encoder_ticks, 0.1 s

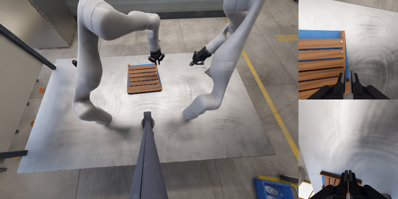R joints 1 34 42 107 -44 73 -10, 442 -391 151, -1 44 -90, -95 -28 -13, 2. L joints 49 41 12 78 -20 57 -32, 463 -104 156, -1 -20 -98, 3 -98 20, 12. Camera -104 -3 800, 36 -2 -93, -6 -100 0
2062,2437,2523,3260,1550,2876,1937,2,2607,2512,2185,2931,1819,2694,1687,12

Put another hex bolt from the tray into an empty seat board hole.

2089,2410,2507,3300,1520,2899,1878,0,2584,2417,2141,3045,1767,2625,1735,12
